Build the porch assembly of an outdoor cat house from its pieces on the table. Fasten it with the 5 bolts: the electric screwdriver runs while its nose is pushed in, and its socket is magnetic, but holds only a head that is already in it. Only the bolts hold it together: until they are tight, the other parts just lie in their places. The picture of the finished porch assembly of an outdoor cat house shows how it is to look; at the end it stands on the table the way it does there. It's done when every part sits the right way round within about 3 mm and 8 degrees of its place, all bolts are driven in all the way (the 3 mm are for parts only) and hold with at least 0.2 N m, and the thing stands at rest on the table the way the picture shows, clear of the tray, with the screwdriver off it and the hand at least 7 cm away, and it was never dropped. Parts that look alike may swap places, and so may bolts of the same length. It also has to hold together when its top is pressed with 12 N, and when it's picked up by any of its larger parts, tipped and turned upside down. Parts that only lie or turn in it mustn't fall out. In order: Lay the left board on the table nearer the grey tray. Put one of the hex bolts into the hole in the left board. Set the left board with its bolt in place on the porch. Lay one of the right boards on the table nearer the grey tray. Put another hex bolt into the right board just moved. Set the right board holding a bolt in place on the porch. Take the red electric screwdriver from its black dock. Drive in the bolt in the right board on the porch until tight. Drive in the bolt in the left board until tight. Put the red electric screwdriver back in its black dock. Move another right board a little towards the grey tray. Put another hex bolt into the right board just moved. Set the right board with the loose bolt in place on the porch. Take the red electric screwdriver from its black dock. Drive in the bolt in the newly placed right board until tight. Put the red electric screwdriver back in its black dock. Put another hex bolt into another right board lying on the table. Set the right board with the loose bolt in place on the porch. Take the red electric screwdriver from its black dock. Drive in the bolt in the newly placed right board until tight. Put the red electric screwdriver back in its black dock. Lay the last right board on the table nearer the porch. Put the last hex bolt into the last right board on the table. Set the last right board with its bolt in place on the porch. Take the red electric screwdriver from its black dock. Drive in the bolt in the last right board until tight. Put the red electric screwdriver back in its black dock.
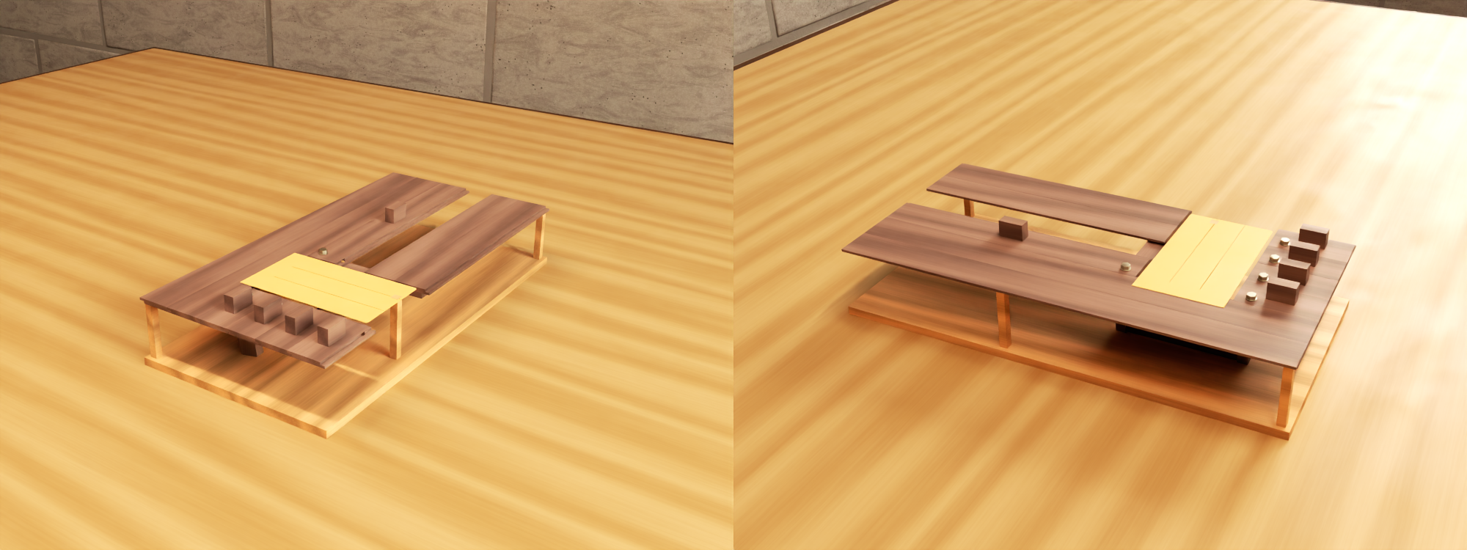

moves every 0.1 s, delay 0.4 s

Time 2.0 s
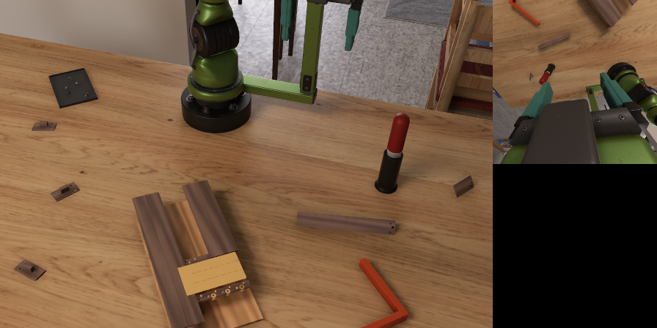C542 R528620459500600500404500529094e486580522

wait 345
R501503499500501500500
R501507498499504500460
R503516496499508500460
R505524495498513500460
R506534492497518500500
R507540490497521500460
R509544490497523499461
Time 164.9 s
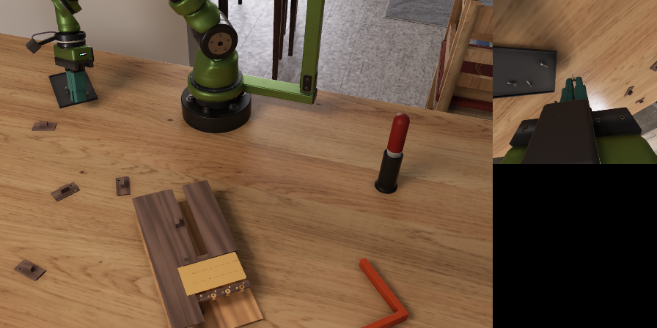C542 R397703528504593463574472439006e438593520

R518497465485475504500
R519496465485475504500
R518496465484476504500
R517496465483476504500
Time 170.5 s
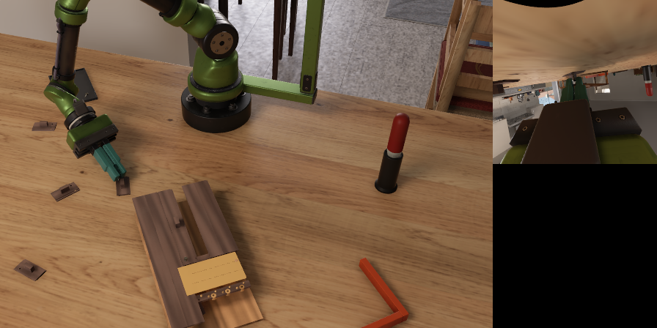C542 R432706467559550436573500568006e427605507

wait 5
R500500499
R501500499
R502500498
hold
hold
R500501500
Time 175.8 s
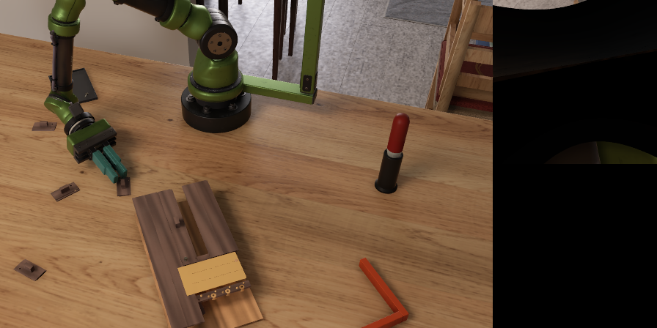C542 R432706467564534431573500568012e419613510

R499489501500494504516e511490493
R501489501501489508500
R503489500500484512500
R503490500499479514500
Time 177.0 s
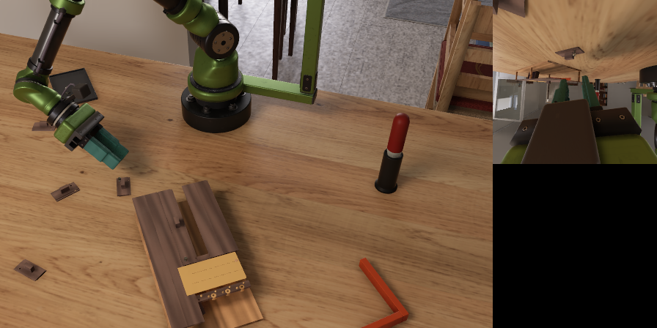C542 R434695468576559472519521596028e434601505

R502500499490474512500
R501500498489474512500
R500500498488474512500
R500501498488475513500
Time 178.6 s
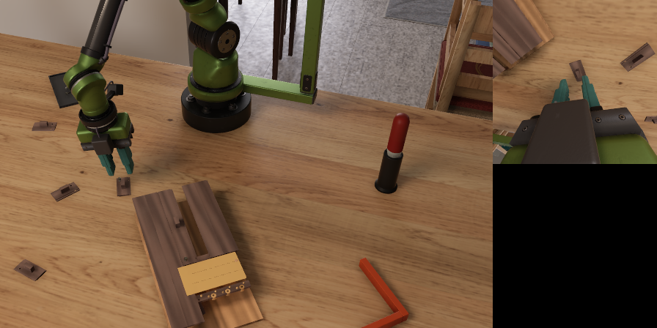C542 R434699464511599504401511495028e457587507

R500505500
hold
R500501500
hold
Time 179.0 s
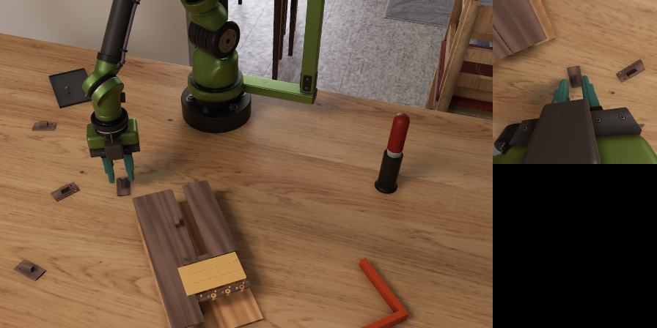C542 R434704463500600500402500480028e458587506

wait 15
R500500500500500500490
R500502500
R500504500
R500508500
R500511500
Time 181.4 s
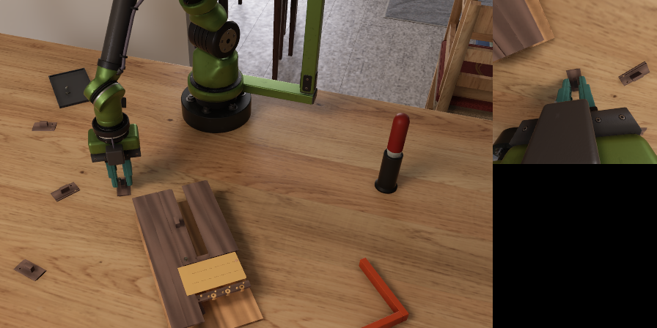C542 R434707463500600500402500480018e457588505

hold
R500500500500500500482
hold
hold
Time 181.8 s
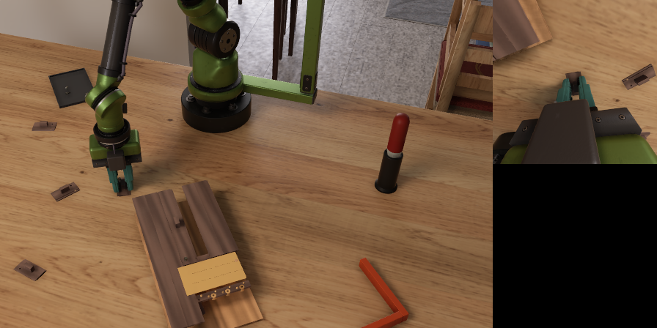C542 R434710463500600500402500480018e455589503

hold
hold
hold
hold
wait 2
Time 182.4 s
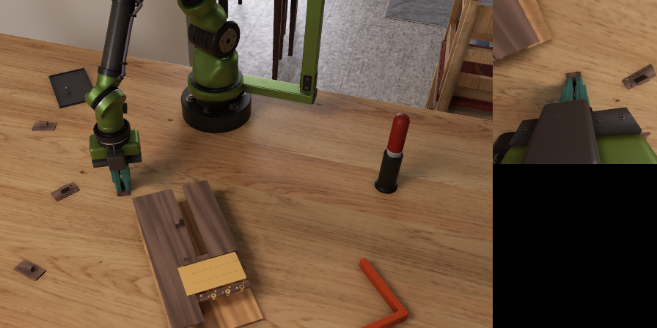C542 R434710463500600500402500480007e455589503

hold
hold
hold
hold
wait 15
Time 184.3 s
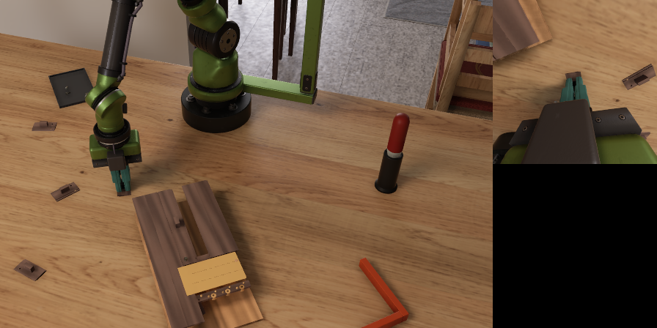C542 R434710463500600500402500480007e455589503

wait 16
R500499500
R500497500
R500494499
R500491499
R502487497
R505483492
R509478484500499500500
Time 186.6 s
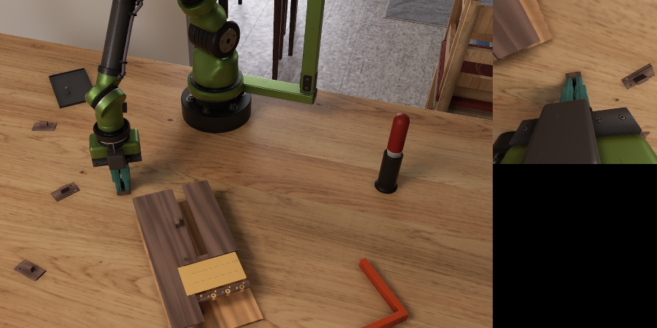C542 R434709463500600500402500480007e456589503

R515475476500498500500
R519473470500498500500
R521473466500498500500
R522474463500498500500
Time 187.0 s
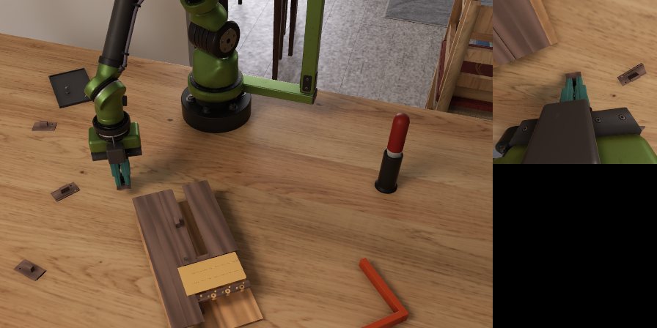C542 R436702460500600500402500479007e460587506

R523479461500498499500
R525484459500497499500
R526488458500497500500
R526491457
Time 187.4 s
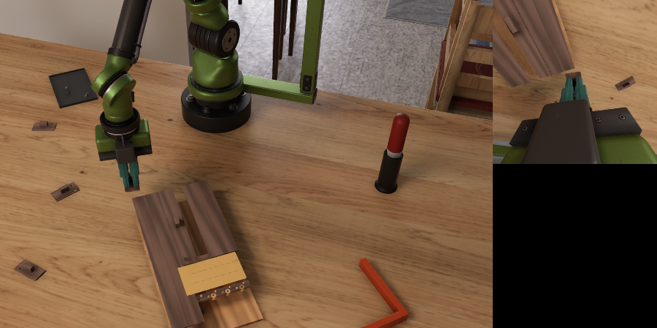C542 R443691448499600500403499477007e463586506

R526492458499498500500
R526493458499497500500
R526493458500497500500
R525496458500497500500
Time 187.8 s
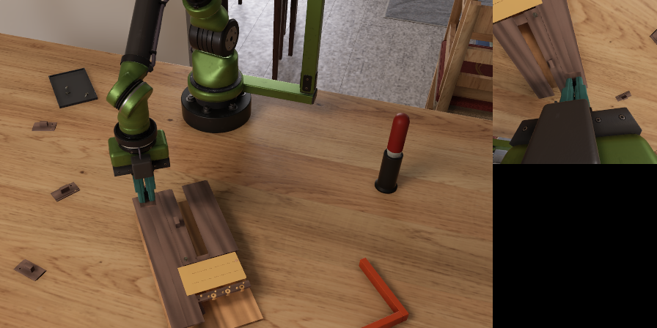C542 R456684427500600501404500473007e465590495

R525500458499497500500
R525505458499497500500
R525510458
R524515461499498500500
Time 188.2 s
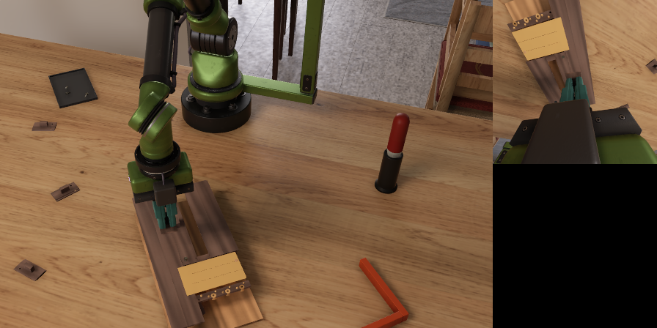C542 R466681412500600501405500470007e467596486

R521519465499498500500
R517521471499498500500
R511520480
R506516489
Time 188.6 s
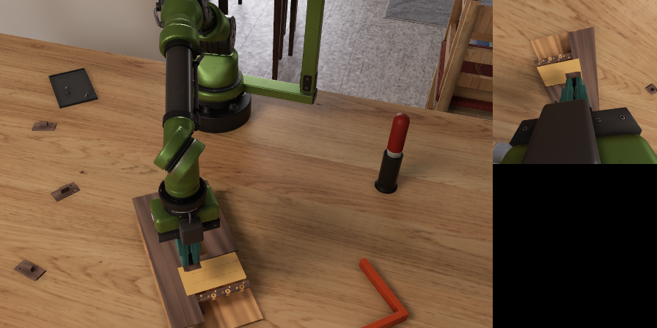C542 R478685392499600501406500466007e473613468

R502511495
R501507498
hold
hold
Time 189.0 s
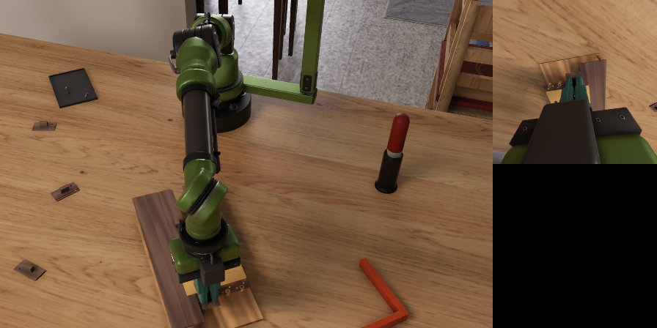C542 R483693383499600500407499464007e477625460

hold
hold
hold
hold
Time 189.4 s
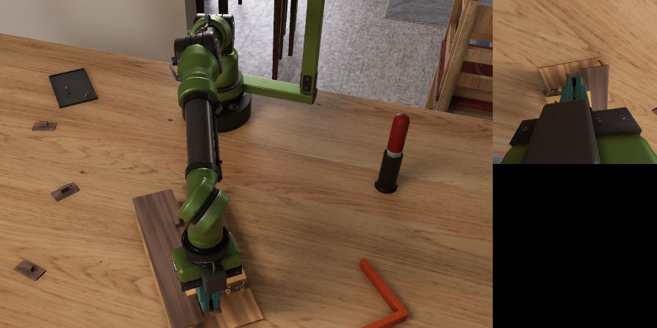C542 R484695382499600500407499464007e478627459

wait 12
R499501500
R498502500
R498504499
R498505499
R498505500
R499504500
R500503500
R500503499
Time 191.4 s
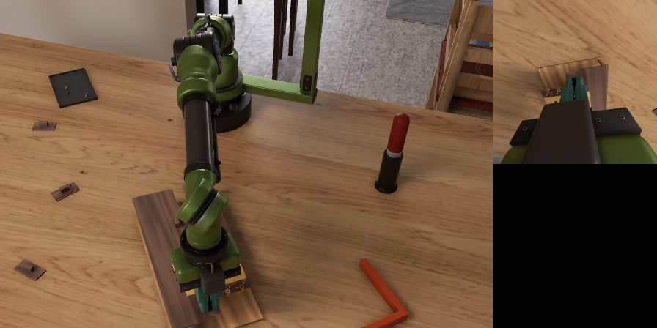C542 R483696382499600500407500464007e477628459

R500503500500500499500
hold
hold
hold
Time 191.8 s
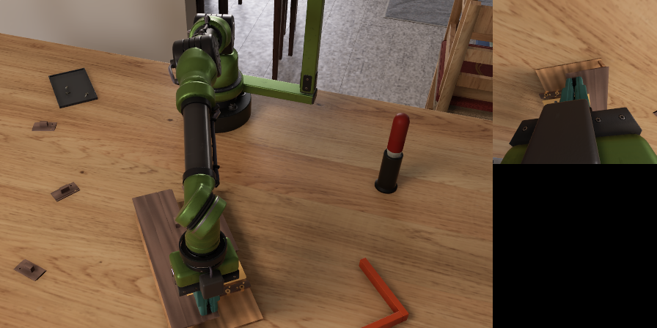C542 R483698382499600500407499464007e477628459

hold
hold
hold
hold
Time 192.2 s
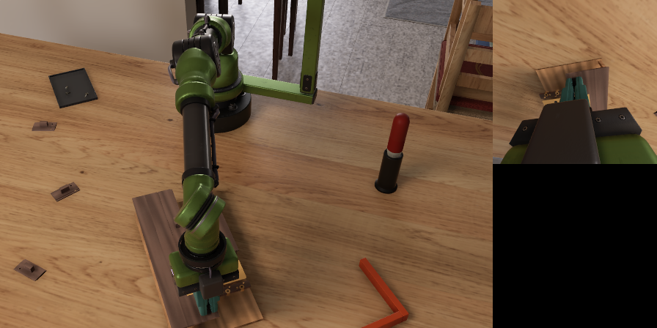C542 R483698382500600500407500464007e477628459

hold
hold
hold
hold
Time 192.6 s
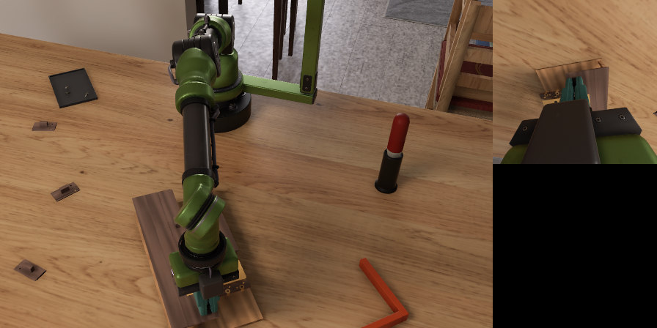C542 R483698382500600500407500464007e477628459

hold
hold
hold
hold
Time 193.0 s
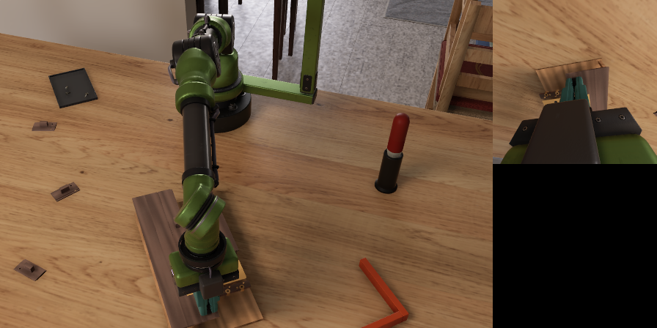C542 R483698382500600500407500464007e477628459

hold
R500501500
R500500500
R500500500500501500500
R500501500
hold
R500502500
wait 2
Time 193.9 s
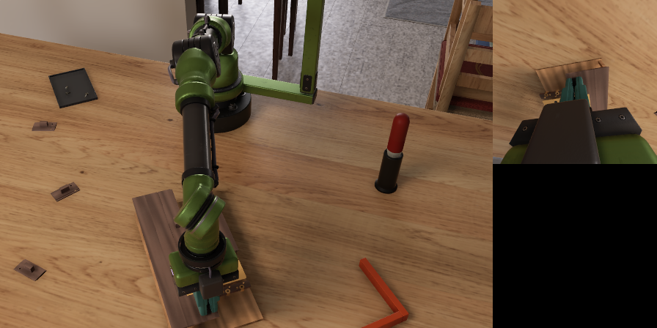C542 R483698382500600500406500465007e477628459

hold
hold
hold
hold
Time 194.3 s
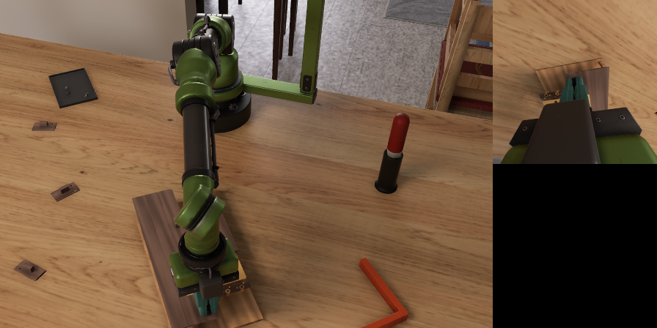C542 R483698382500600500406500465007e477629459

hold
hold
hold
hold
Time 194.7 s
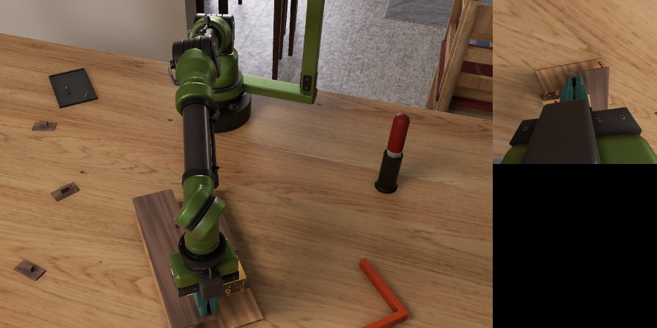C542 R483698382500600500406500465007e477629459

hold
hold
hold
hold
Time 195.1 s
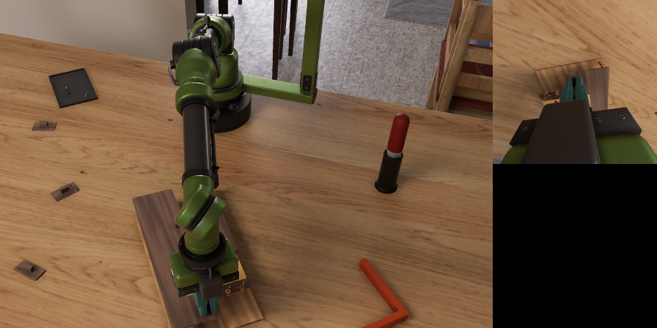C542 R483698382500600500406500465007e477629459

hold
hold
hold
hold
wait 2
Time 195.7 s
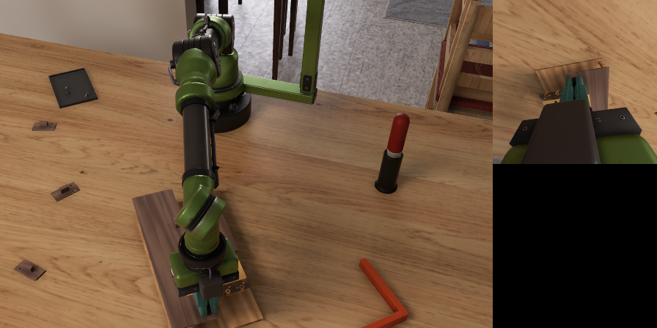C542 R483698382500600500406500465007e477629459

hold
hold
hold
hold
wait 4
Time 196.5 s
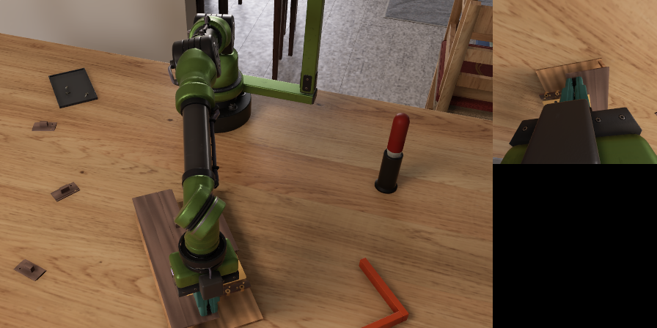C542 R483698382500600500406500465007e477629459

hold
hold
hold
hold
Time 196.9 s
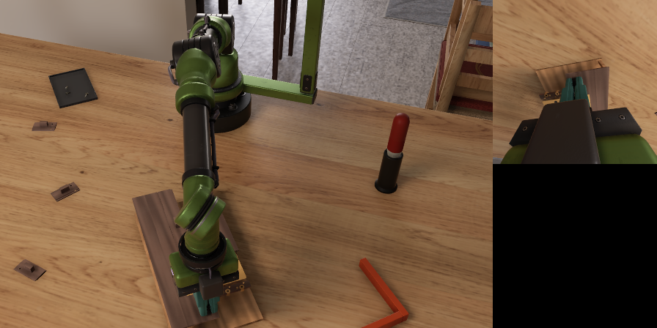C542 R483698382500600500406500465007e477629459

hold
hold
hold
hold
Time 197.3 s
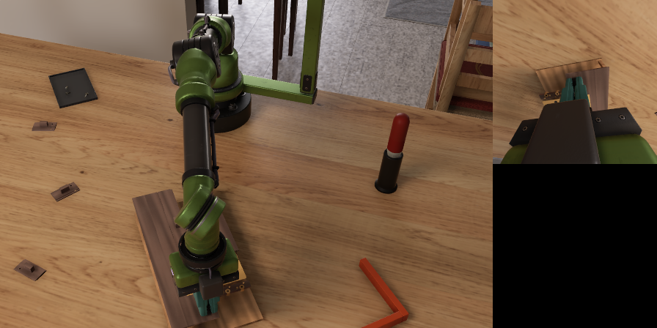C542 R483698382500600500406500465007e477629459

hold
R500501500500500500514
R500501500500500500508
hold
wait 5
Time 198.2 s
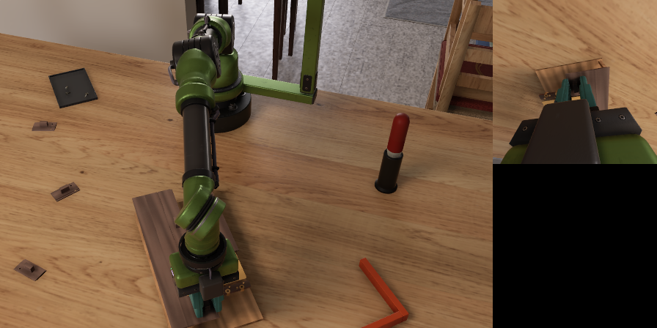C542 R483699382500600500406500465021e477629459

R500499500
R500498500
R500495501
R500491501
R500488501
R502486501
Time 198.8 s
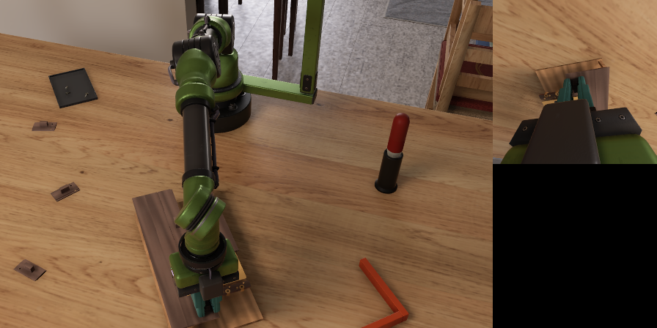C542 R483698382500600500406500465015e477629459

R507485506500499500540
R513483512500498500540
R521480519500497500540
R528479526500496500540
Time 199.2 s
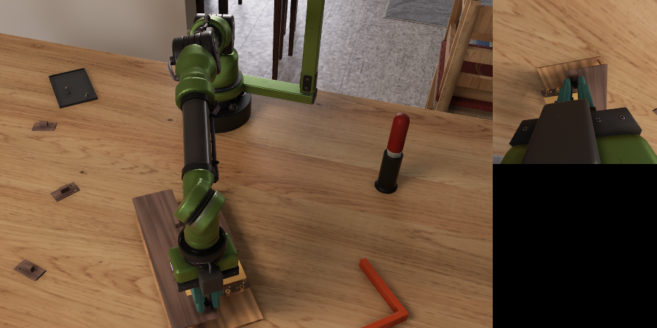C542 R483694383500600500406500465015e477626460

R533478530500496500538
R534478531501496500500
R535479532501496500500
R536481533501496500500
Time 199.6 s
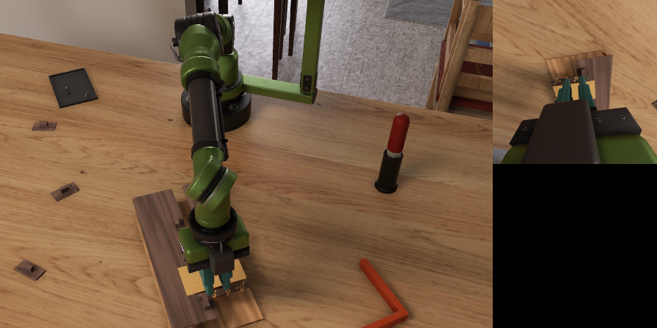C542 R488688387500600500407500463024e478618464

R536483533500495500500
R536484533500495500500
R537484533501495500500
R537485533501496500500
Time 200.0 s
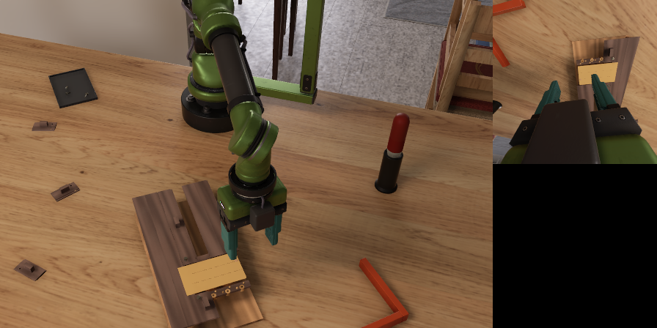C542 R503678401500600500410500457062e483604474

R537486534501496500500
R536486534500495500500
R536486534500495500500
R537486534500496500500
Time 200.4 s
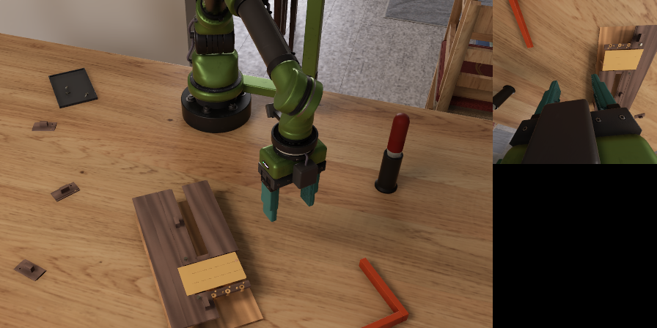C542 R518671415500600500413500451062e487596484

R537487534501496500500
R538487534501495500500
R538489534500495500500
R537491535500496500500
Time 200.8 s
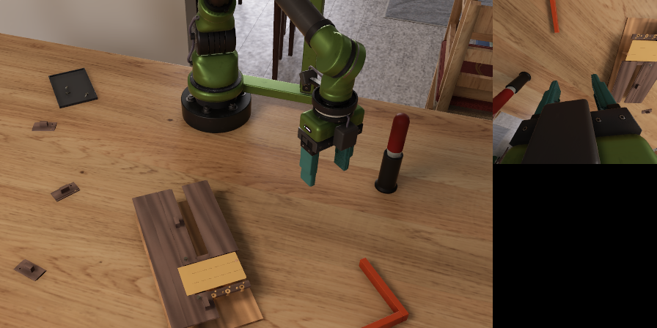C542 R536664432500600500417499444062e492590495

R537493535500496500500
R537494534500495499500e510502502
R534498531501495499500
R529504527501496500500
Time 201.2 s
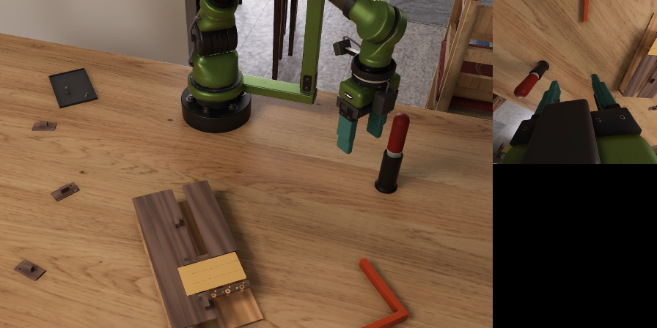C542 R550659445499600500421499439062e495589499

R523511521
R515517513500498500500
R508517507
R503514503
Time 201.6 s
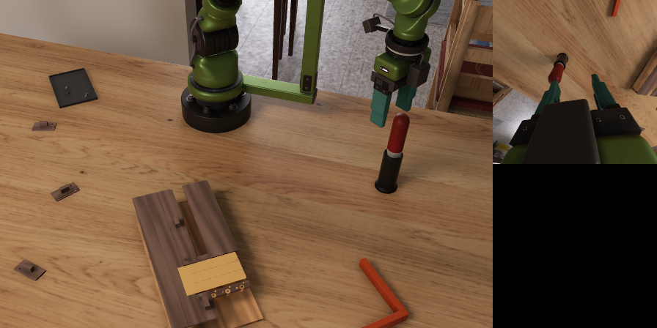C542 R567658461500600500425500434062e502589500

R500510501
hold
hold
hold
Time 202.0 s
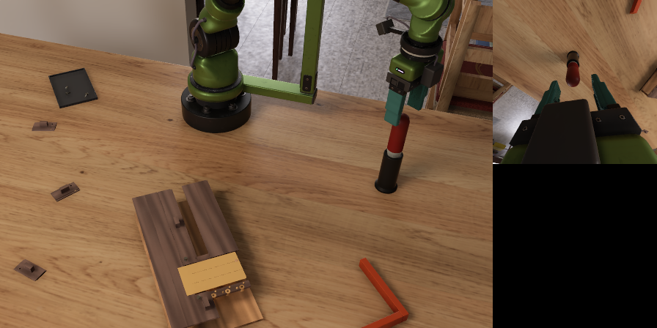C542 R573664466499600500427499432062e505591499

hold
hold
hold
hold
hold
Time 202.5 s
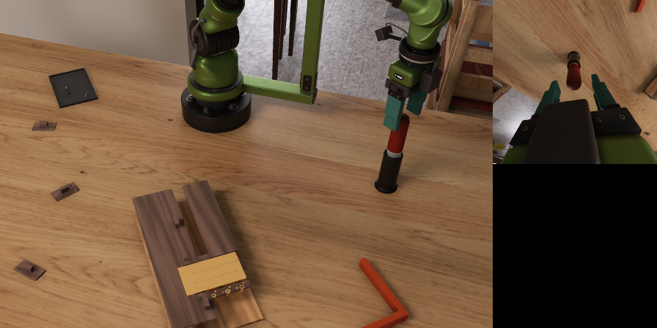C542 R573666466499600500427500432062e504591499

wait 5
R500501500500500500492
R500506501
R500512502
R501519502
R501524502
R500526501
R500523501
R500517500
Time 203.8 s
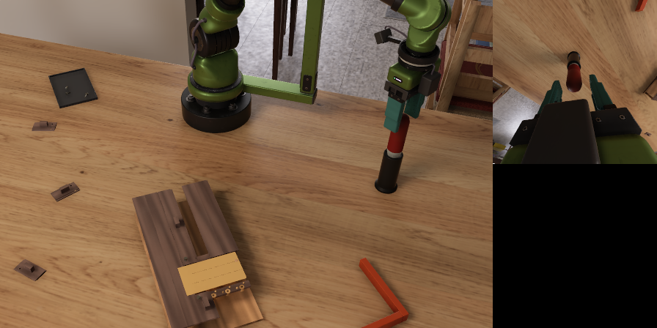C542 R573668467499600500427500432054e505591499

R500512500
R500506500
hold
hold
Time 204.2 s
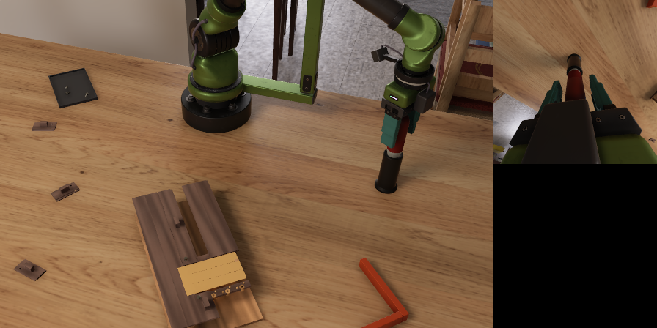C542 R573679467499600500427500432054e507593496

R500500500500500500460
R500500500500500500460
R500500500500500500460
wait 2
R500500500500500500460
R500500500500500500469
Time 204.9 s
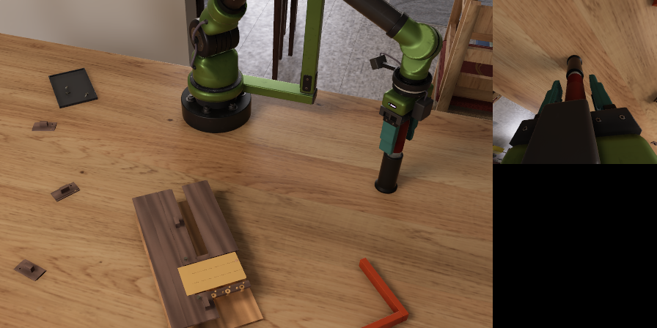C542 R573682467499600500427500432054e507594495

hold
hold
hold
hold
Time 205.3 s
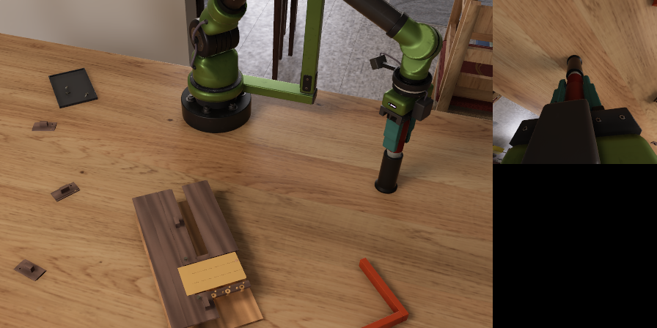C542 R573682467499600500427500432032e507594495

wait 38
R500499500
R500495500
R500489500
R500478500
R501468500
R501461500
R500458500
R499457499
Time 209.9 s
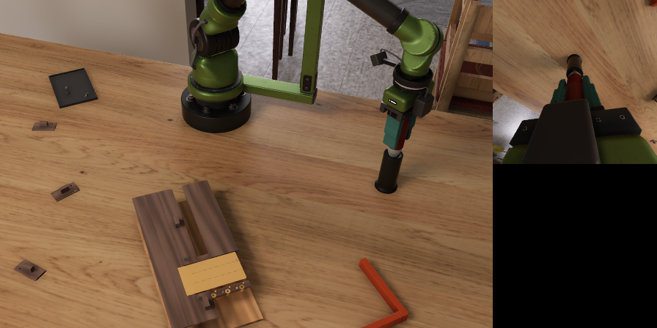C542 R573677467499600500427500432032e506593497

R498460498
R492468493
R484477486
R475487478
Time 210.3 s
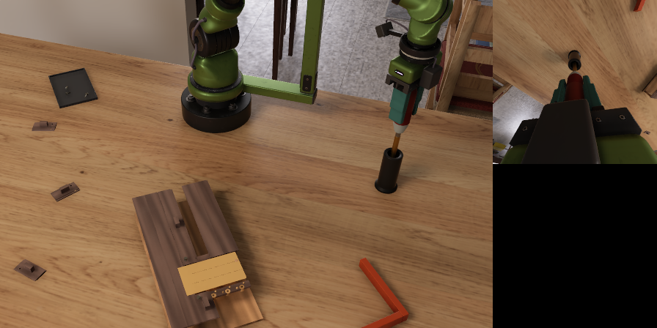C542 R573662467499600500427500432032e504590500

R468495472
R464502468
R463504467
R463504466
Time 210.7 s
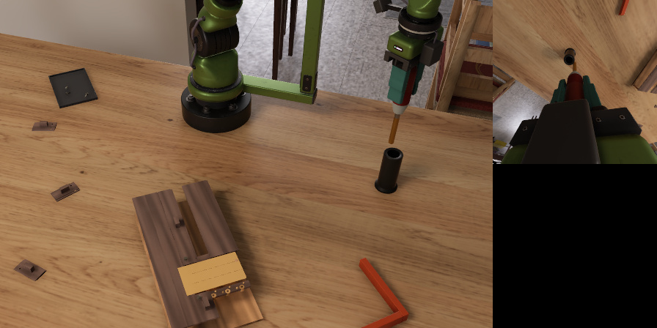C542 R566649462500600500427500432032e500588502

R463503466
R462504467
R462504467
R462504467
